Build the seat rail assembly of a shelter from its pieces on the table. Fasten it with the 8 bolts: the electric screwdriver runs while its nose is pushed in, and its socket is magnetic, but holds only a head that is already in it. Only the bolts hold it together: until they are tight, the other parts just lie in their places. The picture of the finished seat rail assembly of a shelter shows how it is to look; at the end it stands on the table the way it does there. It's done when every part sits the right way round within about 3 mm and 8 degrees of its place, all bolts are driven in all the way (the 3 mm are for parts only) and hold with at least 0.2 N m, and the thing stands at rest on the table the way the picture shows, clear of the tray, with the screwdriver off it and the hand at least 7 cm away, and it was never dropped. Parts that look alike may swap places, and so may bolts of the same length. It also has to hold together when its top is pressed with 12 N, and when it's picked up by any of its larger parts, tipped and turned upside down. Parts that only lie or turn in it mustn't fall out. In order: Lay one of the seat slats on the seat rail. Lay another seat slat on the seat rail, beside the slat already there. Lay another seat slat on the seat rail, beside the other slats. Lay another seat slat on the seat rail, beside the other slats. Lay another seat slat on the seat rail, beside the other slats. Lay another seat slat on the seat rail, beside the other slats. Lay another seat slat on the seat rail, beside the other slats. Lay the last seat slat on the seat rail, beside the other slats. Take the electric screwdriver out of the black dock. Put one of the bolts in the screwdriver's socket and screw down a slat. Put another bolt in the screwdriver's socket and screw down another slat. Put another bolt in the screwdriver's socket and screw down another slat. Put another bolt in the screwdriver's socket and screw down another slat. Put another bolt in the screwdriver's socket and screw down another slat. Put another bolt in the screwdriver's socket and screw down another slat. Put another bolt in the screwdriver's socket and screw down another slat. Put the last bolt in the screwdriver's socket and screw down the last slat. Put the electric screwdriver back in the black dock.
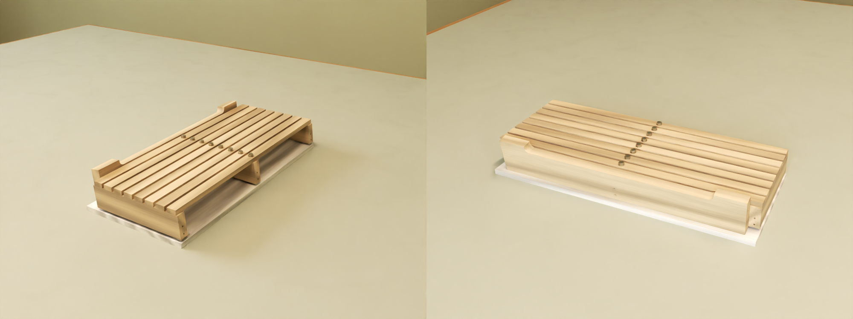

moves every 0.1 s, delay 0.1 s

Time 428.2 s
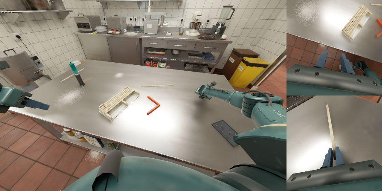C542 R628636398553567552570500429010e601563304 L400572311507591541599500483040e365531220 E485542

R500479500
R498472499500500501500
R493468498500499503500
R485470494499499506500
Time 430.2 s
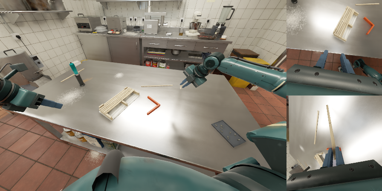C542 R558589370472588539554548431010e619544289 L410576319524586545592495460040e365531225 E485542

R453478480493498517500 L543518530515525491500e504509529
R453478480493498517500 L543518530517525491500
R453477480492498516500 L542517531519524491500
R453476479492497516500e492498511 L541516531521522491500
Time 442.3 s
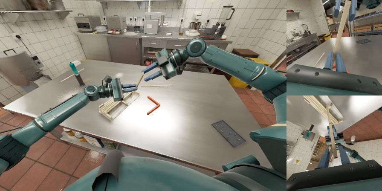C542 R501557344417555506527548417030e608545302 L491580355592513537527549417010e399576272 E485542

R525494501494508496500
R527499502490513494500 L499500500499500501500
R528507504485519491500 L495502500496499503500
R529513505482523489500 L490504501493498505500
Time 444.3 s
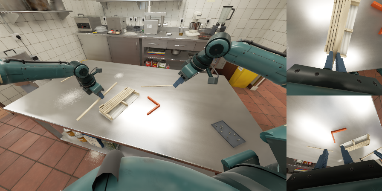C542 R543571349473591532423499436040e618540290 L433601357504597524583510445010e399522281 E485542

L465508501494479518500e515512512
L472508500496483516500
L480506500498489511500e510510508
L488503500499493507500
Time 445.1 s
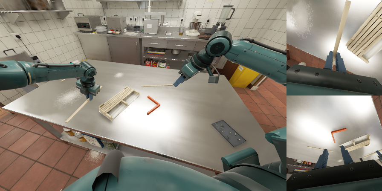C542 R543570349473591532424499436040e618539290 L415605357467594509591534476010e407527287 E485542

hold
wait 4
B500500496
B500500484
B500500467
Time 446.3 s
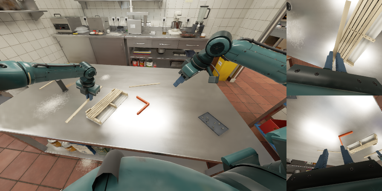C542 R543570349473591532423499436040e616539293 L415605357467594509591534475010e406527284 E485542

B500500438
B500500448
B500500461
B500500478
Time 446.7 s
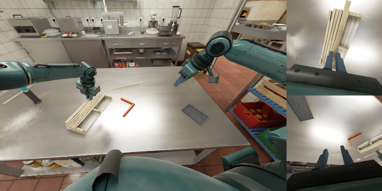C542 R543570349473591532424499436040e617539291 L415605357467594509591534475010e406527285 E485542

hold
hold
hold
hold
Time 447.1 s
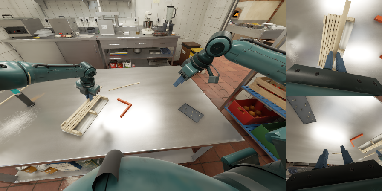C542 R543570349473591532424499436040e618539290 L415605357467594509591534475010e407527286 E485542

hold
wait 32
L500502500
L500508499
L500516499
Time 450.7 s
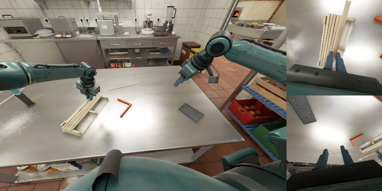C542 R543570349473591532424499436040e618539290 L415606357467594509591534475010e407527286 E485542

L500526498e498520502
L500531498
L498531498
L498525500
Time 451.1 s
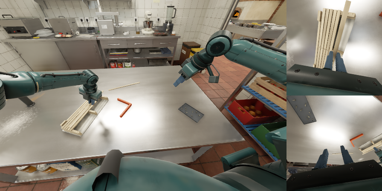C542 R543570349473591531424499436040e618539290 L415616356467594509591534475010e407534287 E485542

L498517500
L498508501
hold
L500500500
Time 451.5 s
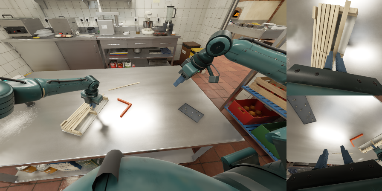C542 R543570349473591532424499436040e618539290 L414623357467594509591534476010e408539288 E485542

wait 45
L499501500
L499503501
L497506502
L495508503
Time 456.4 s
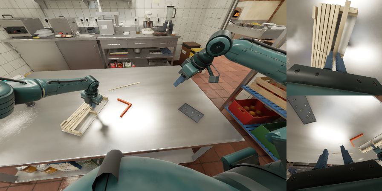C542 R543570349473591532424499436040e618539290 L413623357467594509591534476010e408539288 E485542

L495509502499499500500
L495509502
L497507501
L498505500
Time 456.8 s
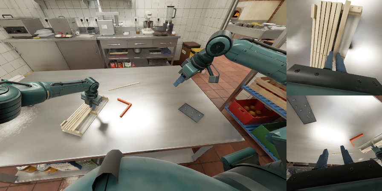C542 R543570349473591532424499436040e618539290 L411627358467594508591534476010e409543288 E485542

L499503500
L499502501
hold
hold
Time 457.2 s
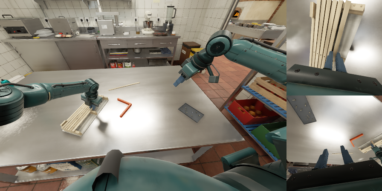C542 R543570349473591532424499436040e618539290 L411628358467594508591534476010e409544289 E485542

hold
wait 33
L500500500500500500514
L500500500500500500509
hold
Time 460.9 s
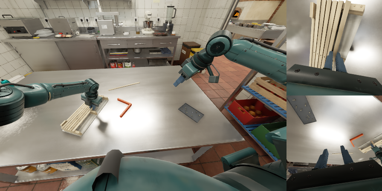C542 R543570349473591532424499436040e618539290 L411628358467594508591534476015e409544289 E485542

hold
L500499500
L501497499
L502493499500500499500
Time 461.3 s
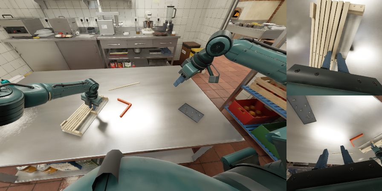C542 R543570349473591532424499436040e618539290 L411628358467594508591534476019e409544289 E485542

L503488498
L501482495500500498540
L499476489500500495540
L494470485500500492536e473475483
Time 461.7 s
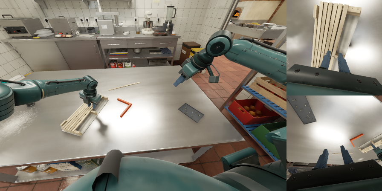C542 R543570349473591531424499436040e618539290 L412622356469595508592532476029e407540287 E485542

L489466481499501489500
L486465478499501488500
L485466477499500487500
L486467478498500487500
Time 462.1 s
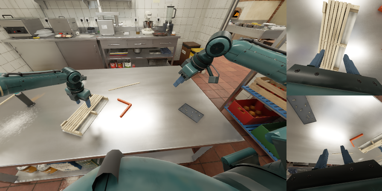C542 R543571349473591531424499436040e618539290 L407608348485598508595517475060e393531278 E485542

L487470481498501489500
L490476484499501491500e483491478
L493484489499500494500
L496490494499500496500
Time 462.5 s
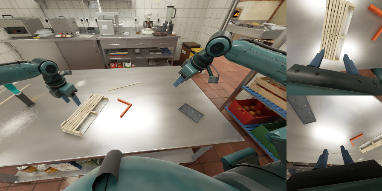C542 R543571349473591532424499436040e618539290 L402597340500600506597502474060e383527266 E485542

hold
L499499499
hold
hold
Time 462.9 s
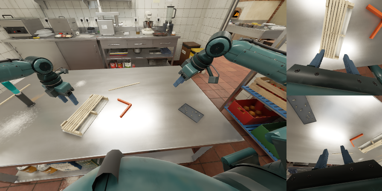C542 R543571349473591531424499436040e618539290 L401595339502600506597499474060e381526264 E485542

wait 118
L500500500500500500480
L500497497501499500500
L500494493503499499500
L499488486506499499500
L499483480508498499500
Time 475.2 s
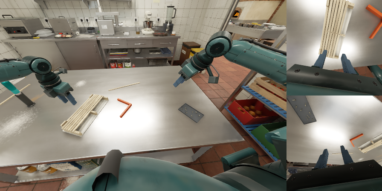C542 R543571349473591531424499436040e618539290 L401594338502600507597500475042e380526262 E485542

L499477473510498498500
L500472469511497497500
L499470467512497497500
L499471467512497497500
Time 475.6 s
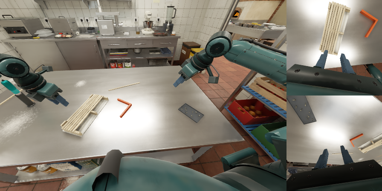C542 R543571349473591531424499436040e618539290 L401585327504597522598501478040e371524245 E485542

L499475470510498497500
L500479474508498497500
L501485481506498498500
L501491488504499499500
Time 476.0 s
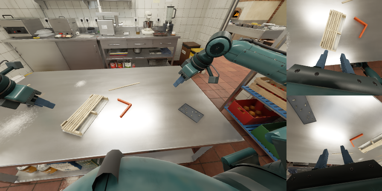C542 R543571349473591531424499436040e618539290 L401574315507592537598500482040e366528225 E485542

L500496495
L500499499
L500500500500500500500
hold
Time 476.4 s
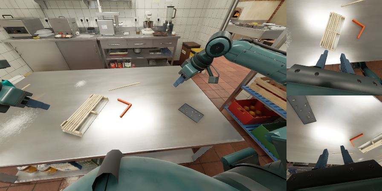C542 R543571349473591531424499436040e618539290 L401571311508591541598500483040e365529221 E485542

hold
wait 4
B501502504
B502508516
B505516532
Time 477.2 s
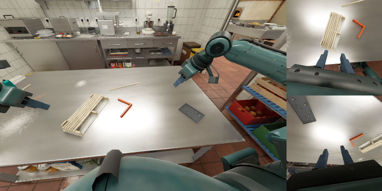C542 R543571349473591532424499436040e618539289 L401571311507591541598500483040e365529221 E485542

B507523547
B509529558
B509532564
B509532564
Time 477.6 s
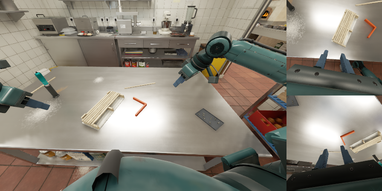C542 R543571349473591531424499435040e622539287 L401571311507591541599500483040e367529223 E485542

B508529559
B507524550
B505518537
B503510521
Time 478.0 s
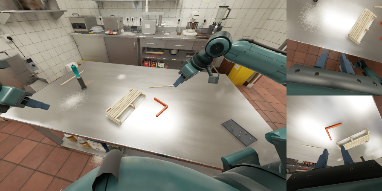C542 R543571349473591531424500436040e621539288 L401571311508591541598499483040e367529222 E485542

B502505511
B505506516
B511513533
B516522550
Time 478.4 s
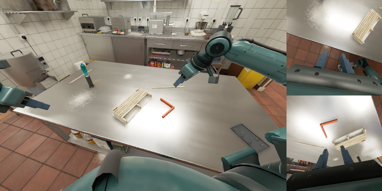C542 R543571349472591532423499436040e619539288 L401571311507591541598500483040e365529222 E485542

B520528562
B521530567
B520529565
B518525558
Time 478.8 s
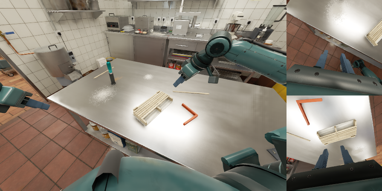C542 R543571349473591531424499435040e622539286 L401571311508591541598500483040e367529223 E485542

B514519546
B509512530
B504506513
B505504512
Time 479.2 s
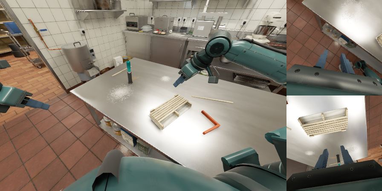C542 R543571349473591531424500436040e619539289 L401571311508591541598499483040e366529221 E485542

B511506525
B519512543
B525517557
B528520565
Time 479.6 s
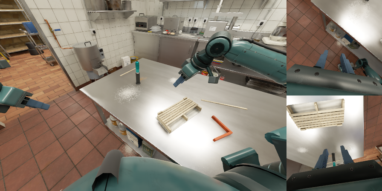C542 R543571349473591532424499436040e621539286 L401571311507591541599500483040e366529222 E485542

B528520567
B526519563
B522516553
B517512539
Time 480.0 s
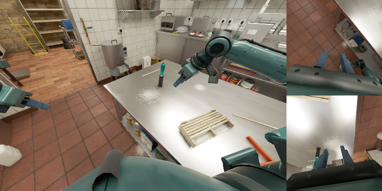C542 R543571349473591531424499436040e621539286 L401571311508591541598499483040e367529222 E485542

B509506522
hold
hold
hold
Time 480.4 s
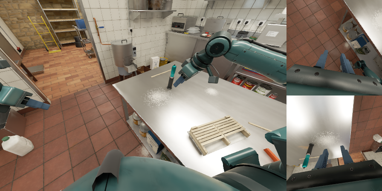C542 R543571349473591531423499436040e618539290 L401571311508591541598499483040e365529220 E485542

hold
hold
hold
hold
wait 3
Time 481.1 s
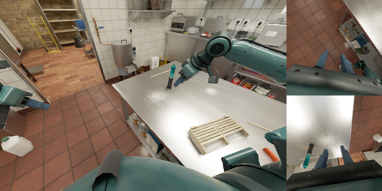C542 R543571349473591532424499436040e618539290 L401571311508591541598500483040e365529221 E485542

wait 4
E495500
E474500
E442500
E409500
E386500
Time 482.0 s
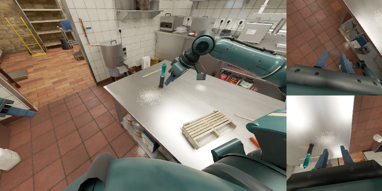C542 R527571354469591528433499426040e609539305 L391571297502591542600500496040e368529203 E477542

E380500
E392500
E422500
hold
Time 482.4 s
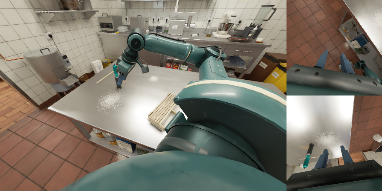C542 R465571352460591510475499403040e560539348 L371571239482591538590500543040e395529144 E449542

hold
hold
hold
hold
hold
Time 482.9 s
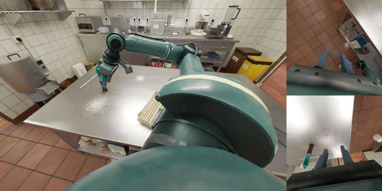C542 R452571348459591506485499401040e548539353 L370571226479591536585500552040e404529134 E444542

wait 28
R501500500500500500490
R505502502500500499500
R511506504500499498500
R521511508500499495500
R530514511501499493500
